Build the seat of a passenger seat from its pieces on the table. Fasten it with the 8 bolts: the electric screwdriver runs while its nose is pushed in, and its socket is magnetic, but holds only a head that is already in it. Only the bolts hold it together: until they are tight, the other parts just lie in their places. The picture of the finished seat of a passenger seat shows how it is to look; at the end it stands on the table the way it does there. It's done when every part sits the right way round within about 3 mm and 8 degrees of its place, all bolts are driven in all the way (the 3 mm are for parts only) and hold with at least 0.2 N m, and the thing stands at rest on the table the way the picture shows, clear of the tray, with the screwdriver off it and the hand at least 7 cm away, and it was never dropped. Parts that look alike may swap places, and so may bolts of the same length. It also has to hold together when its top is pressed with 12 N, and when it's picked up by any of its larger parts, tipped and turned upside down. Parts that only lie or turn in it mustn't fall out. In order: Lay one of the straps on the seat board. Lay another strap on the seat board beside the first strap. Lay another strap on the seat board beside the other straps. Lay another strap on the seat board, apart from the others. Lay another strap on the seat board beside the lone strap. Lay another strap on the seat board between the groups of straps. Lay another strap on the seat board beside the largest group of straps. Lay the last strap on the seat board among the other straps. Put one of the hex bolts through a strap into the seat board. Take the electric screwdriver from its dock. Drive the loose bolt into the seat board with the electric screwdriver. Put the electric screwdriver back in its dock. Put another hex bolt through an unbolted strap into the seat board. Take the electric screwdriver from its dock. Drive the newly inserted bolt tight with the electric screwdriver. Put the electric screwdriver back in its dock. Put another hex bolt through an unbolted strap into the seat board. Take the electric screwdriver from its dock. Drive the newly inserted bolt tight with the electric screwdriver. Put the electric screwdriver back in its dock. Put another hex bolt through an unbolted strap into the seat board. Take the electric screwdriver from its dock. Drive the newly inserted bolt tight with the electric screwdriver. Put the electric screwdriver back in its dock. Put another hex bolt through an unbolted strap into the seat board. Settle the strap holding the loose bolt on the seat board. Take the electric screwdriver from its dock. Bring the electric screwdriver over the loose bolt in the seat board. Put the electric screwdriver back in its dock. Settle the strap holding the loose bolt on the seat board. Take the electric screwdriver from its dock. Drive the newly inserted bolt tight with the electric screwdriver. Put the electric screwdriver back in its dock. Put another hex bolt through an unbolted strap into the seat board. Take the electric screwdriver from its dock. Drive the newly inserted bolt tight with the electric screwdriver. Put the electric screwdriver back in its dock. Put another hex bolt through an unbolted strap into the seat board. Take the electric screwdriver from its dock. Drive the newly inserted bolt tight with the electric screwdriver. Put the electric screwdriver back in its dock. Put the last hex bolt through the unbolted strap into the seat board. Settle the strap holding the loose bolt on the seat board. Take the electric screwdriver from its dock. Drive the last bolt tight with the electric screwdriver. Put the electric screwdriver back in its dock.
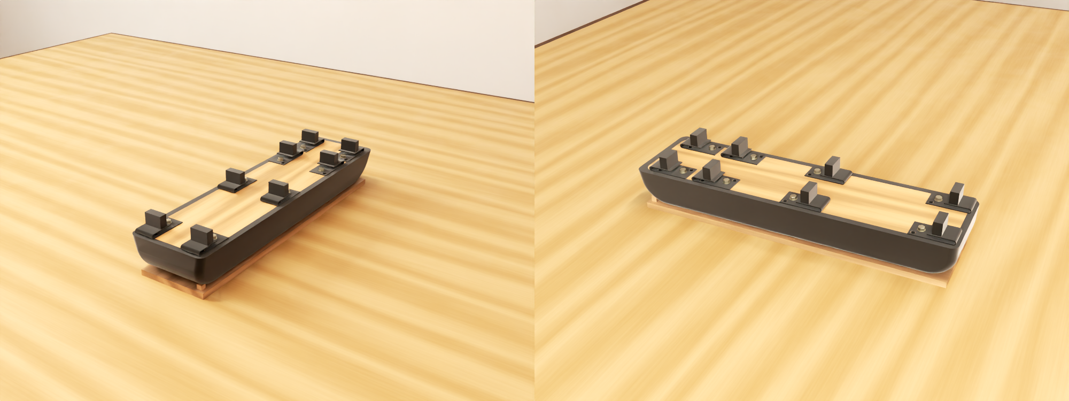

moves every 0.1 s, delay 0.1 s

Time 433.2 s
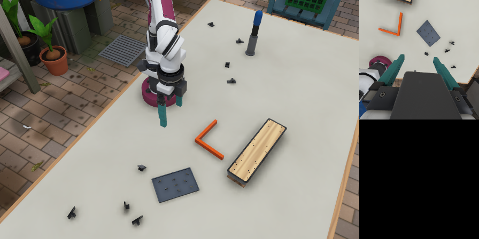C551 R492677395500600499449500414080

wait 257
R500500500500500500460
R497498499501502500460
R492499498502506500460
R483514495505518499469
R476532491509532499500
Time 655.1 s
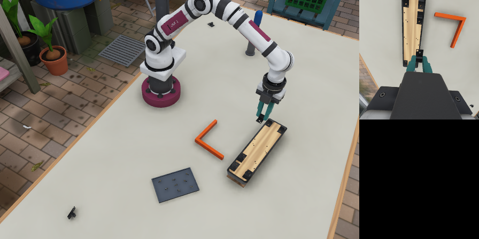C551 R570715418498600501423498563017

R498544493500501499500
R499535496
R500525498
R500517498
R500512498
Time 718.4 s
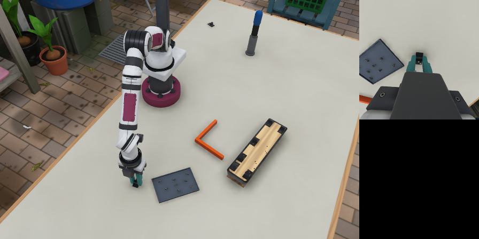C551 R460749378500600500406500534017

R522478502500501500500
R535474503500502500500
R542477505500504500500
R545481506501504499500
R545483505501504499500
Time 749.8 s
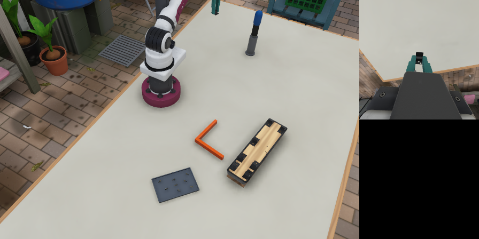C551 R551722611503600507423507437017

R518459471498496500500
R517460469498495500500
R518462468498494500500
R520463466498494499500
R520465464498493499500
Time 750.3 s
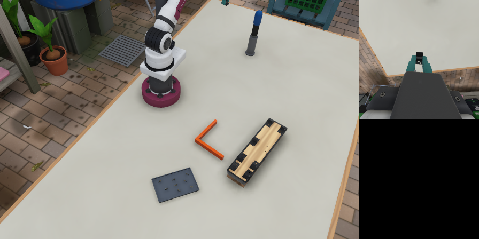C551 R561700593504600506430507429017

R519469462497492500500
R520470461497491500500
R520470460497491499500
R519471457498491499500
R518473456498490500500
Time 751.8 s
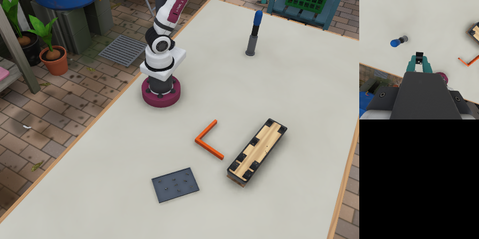C551 R584661520503600500488501401017

R509487450498485501500
R508490450497485501500
R507493450497485501500
R506495449498484501500
R504497448498484501500
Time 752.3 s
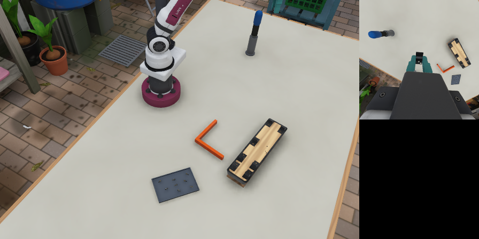C551 R587657496502600499514499401017

R502499447498485502500
R503503447498485502500
R503508448499485501500
R503511448499485501500
R504513448499486501500
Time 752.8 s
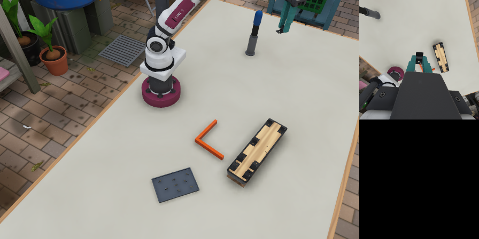C551 R588659468500600499542499409017

R503516449499486501500
R500519449499487501500
R498521450499488501500
R496523452500489501500
R495528456500489501500
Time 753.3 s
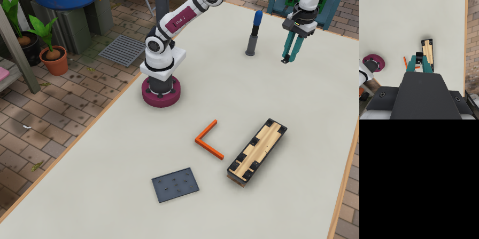C551 R587669441499600500562501421017

R494533459499490501500
R494536461499492500500
R493537463500493500500
R493540466500494500500
R494544469499495500500
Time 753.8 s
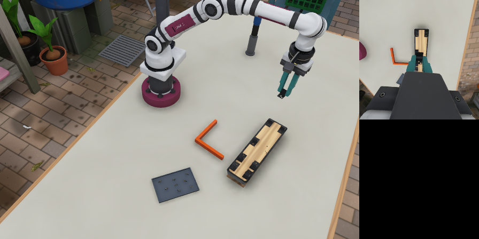C551 R583689421497600500573502432017

R495547473499496500500
R496548476500497500500
R496549480
R496551484499499499500
R497550487
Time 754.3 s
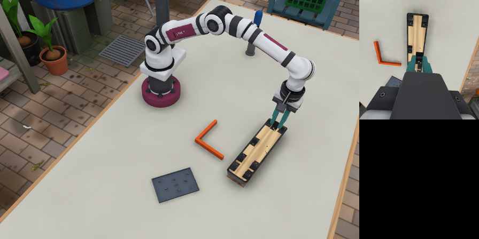C551 R581718408497600500576502436017

R499546491
R500538495
R500528497
R500520499
R500514500
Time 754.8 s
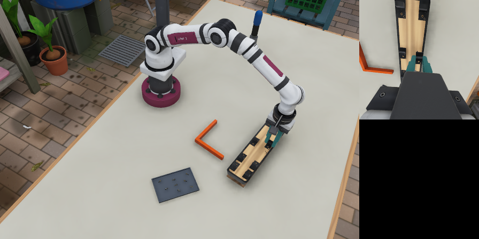C551 R580735406498600500576502436017

R500508500
hold
R500501500
hold
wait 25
R499502500
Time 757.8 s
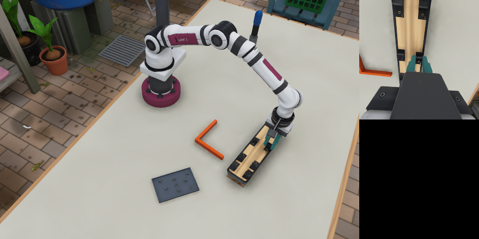C551 R580736406498600500576501436017

R499505500
R499505500
R499504500
R499503500
R499503500
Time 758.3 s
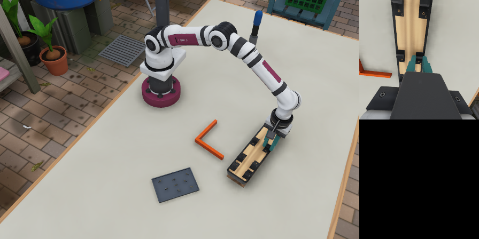C551 R580738406498600500576502435017

hold
R500502500
hold
R499501500
hold
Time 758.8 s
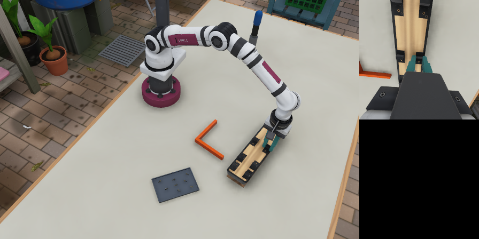C551 R580739406498600500576501435017

R500501500
R501501500500500501500
R501501501
hold
R500501502
hold
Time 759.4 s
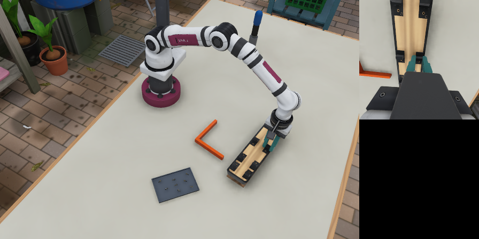C551 R580739406497600499576502435017

R499501502
hold
hold
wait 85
R500500501
R500500500501500500514
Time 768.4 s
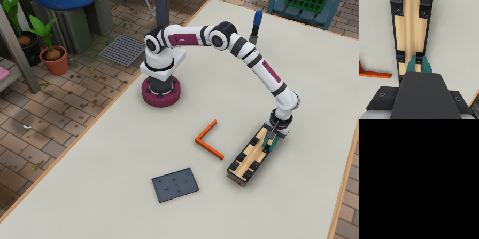C551 R580739407497600499576502436017

R500500500501500500510
hold
hold
R500496500
R501490499
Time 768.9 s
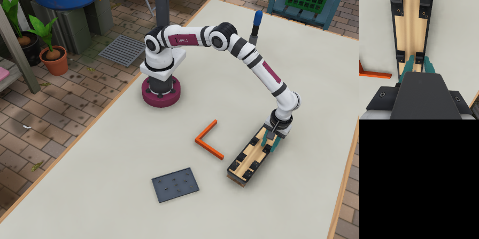C551 R580739407497600500576502435027

R492485496499501500500
R477482492498504501500
R464483488497507503500
R457488484496510504500
R454494481496511505495
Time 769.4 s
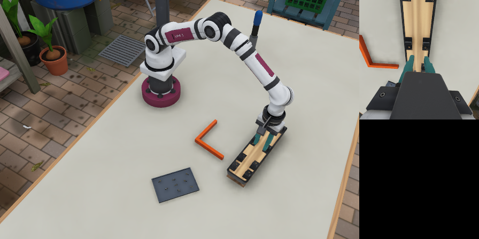C551 R566730401495600496570501428027

R453497480496512505500
R452500481495513506500
R452502482495513507500
R452502482496513507500
R452502483496513507500
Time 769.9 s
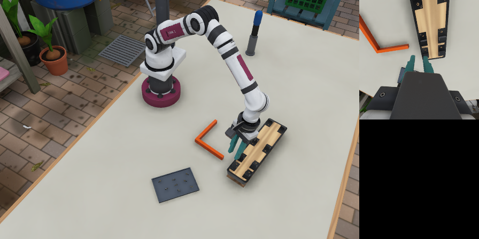C551 R540730391484598491551500414022

R452503483496513507503
R453505482497513507500
R455508481497512507500
R458511482497511506500
R464513485498508505495
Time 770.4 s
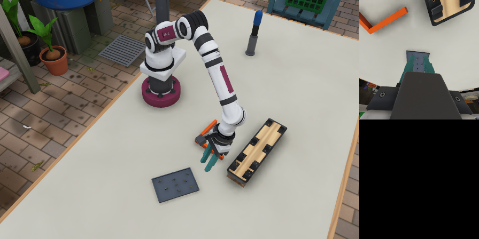C551 R513735381470595491528500404025

R473513490499505504500
R483512494
R492510497
R497506500
hold
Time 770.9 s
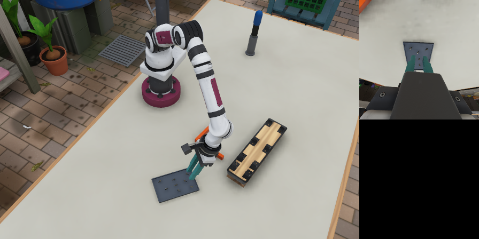C551 R507739379468594491526500403020

R500501500
hold
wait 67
R500499500
R498494500499500501500
R495490501498501504500
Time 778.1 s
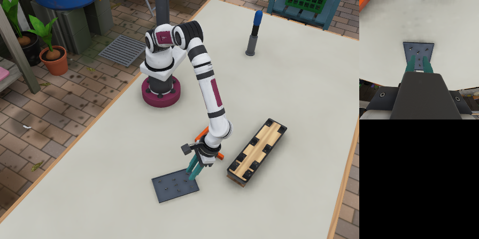C551 R507739379467594491526500403020

R488491502496502514500
R480495502493503526500
R476504501492503532500
R477513500492503533500
R482519501494503525500
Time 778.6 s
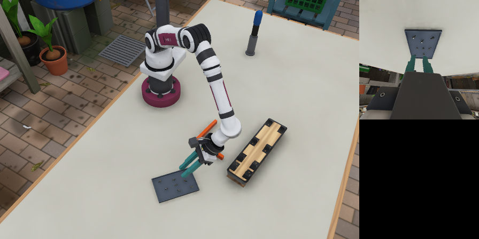C551 R498738380434573485522500402020

R488521501497502515500
R494517501499500507500
R498511500
R500506500
hold
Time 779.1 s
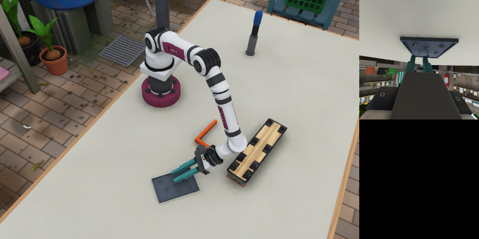C551 R493746381420558484520500402020

hold
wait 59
R500500500500500500495
R500501500500499500500
R500503500500498500500
R500505500500497500500
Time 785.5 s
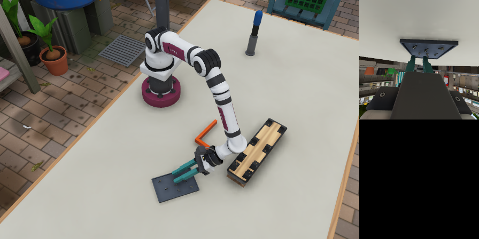C551 R493747381420558483521500402015

R500505499500496500496
R500504499500496500500
R500502500500497500500
R500501501
hold
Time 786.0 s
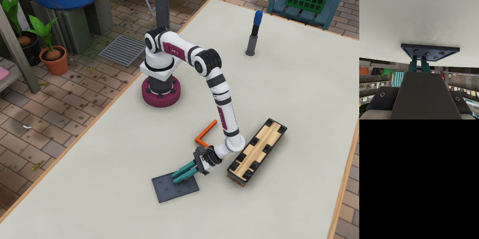C551 R493749381421558478526500404011

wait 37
R500500500500500500497
hold
hold
R500500500500500500497
hold
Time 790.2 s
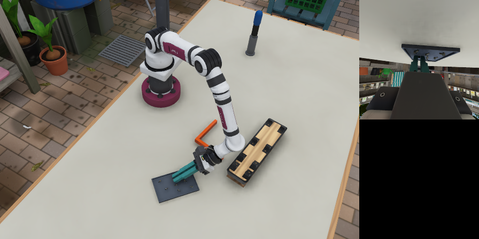C551 R493749381421558479526500404005

hold
hold
hold
R500500500500500500508
hold
hold
hold
R500500500500500500508
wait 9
R500500500500500500505
R500496500
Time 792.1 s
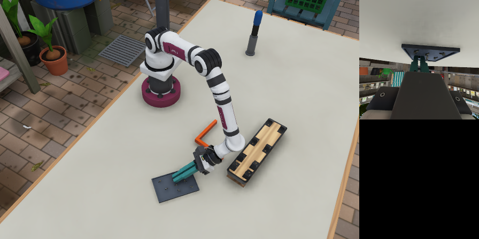C551 R493749381421558479526500404005

R501490500
R513484504501498496500
R528480510502495492500
R539480513503493487500
R544482513505491482500
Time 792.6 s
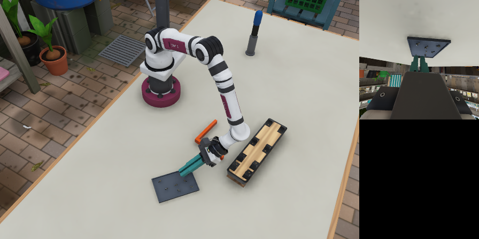C551 R504740384431567474533498406005

R545486512508490479500
R545489511509490478500
R546490512510489478500
R546491513512488479500
R548492513513488479500
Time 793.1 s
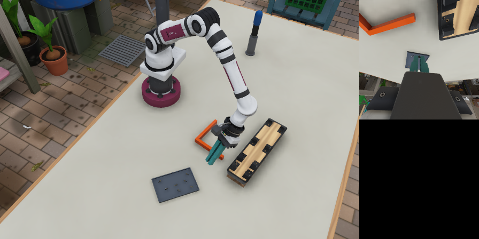C551 R531733391471593478553497415005

R550493512514489478500
R550494513515489479500
R549494513516488480500
R548495514517488481500
R547497514518489483500
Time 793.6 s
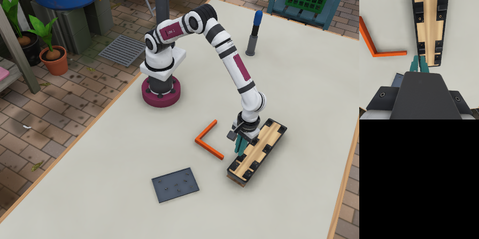C551 R555731397504600501567498426005

R546502513517490485500
R545507512515491486500
R535511509510494490500
R522514505505497495500
R512512503502499497500
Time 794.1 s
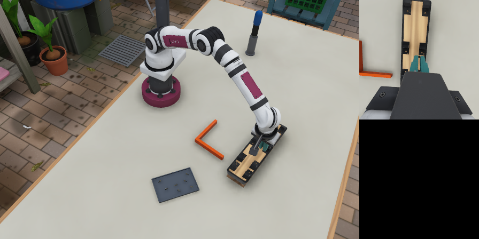C551 R575734403521595525576500435005

R505509501
R502505500
hold
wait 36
R500501500
R500502500
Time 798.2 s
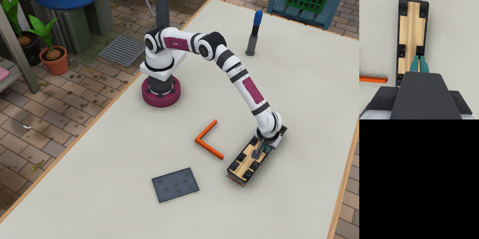C551 R577737403522594525576499436005

R500503500
R500503500
R500503500
R500503500
R500503500
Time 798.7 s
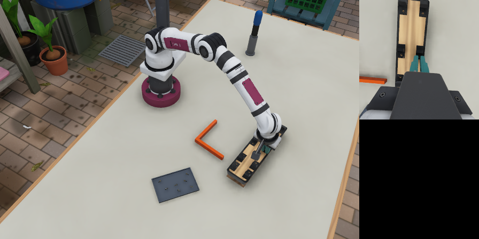C551 R577739403522594525576499436005

R499502500
hold
R499501500
hold
R499501499
hold
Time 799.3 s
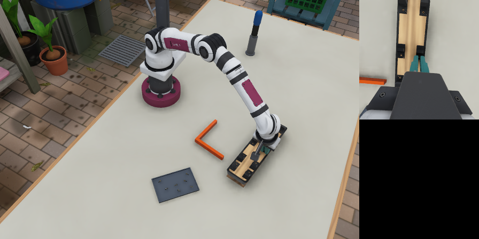C551 R577739403523594525576499435005

R499501499500500501500
hold
R500501500500500500505
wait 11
R501501501
hold
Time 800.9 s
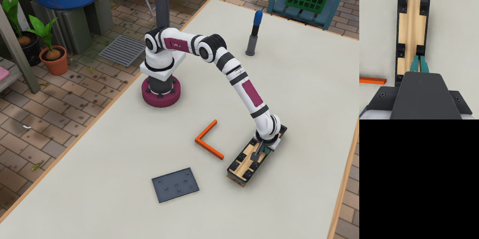C551 R577739403522594525576499435005

R502501501
hold
R502501502
hold
hold
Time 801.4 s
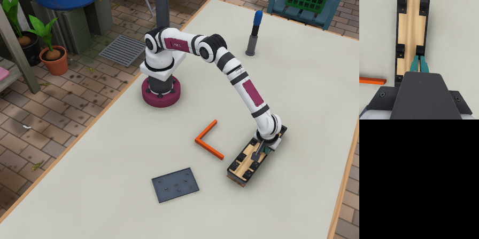C551 R577739403522594525576499435005

R501501502
R500501502
R499502501
hold
R498502500
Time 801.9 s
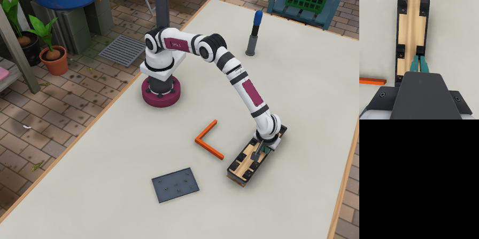C551 R577739403522594525576499435005

hold
hold
hold
R500502499
hold
R500502500
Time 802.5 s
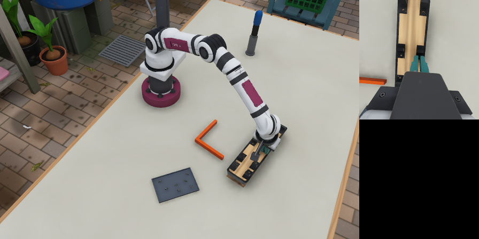C551 R577739403522594526576499435005

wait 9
R500502500
hold
R499502501
hold
hold
hold
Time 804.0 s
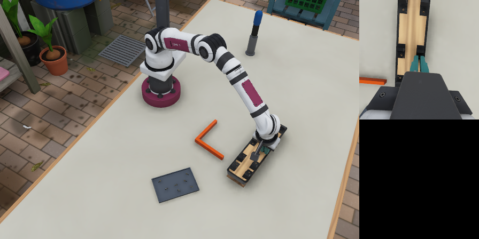C551 R577739403523594525576499435005

R500502501
R501502500
hold
R501502499
R501501500
R502501500
hold
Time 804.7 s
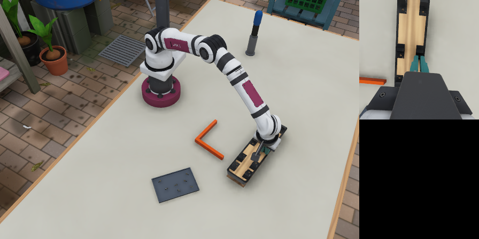C551 R577740403522594525576500435005

R501501500
R500501501
hold
R499501501
hold
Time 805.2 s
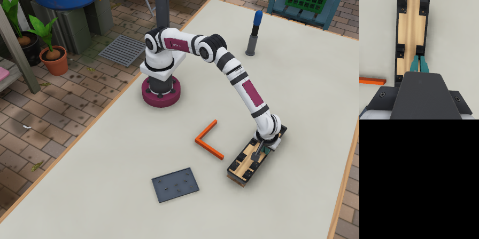C551 R577740403522594525576499435005

hold
hold
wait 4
R500501500500500501509
hold
R500500500500500500500
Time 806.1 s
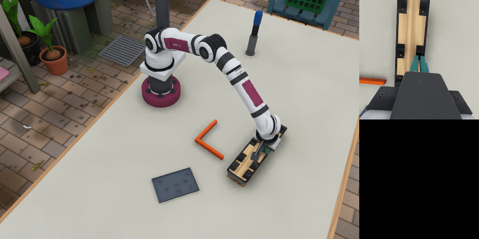C551 R577740403522594525576500435005

hold
R500500500500500500509
hold
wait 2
R500500500500500500514
R500500500500500500506
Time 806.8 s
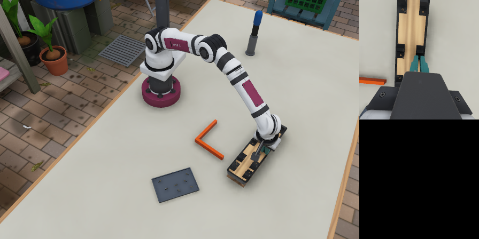C551 R577740403522594525576499435019

R500500500500500500497
hold
R500499500
R500497500500500500497
R499494500
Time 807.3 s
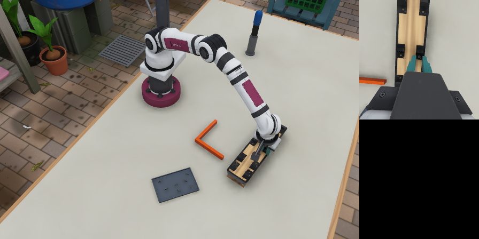C551 R577739403522594525576499435016

R499490499
R499489498500500500504
R500492499
R500495499
hold
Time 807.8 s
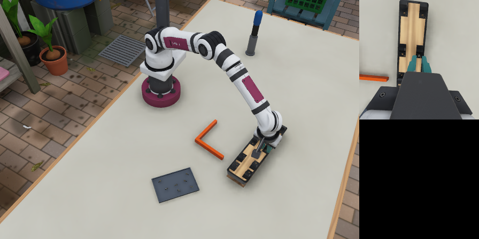C551 R576734402522594525576499435020

hold
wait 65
R500500501500500500535
R500496504
R499490508
R499484521
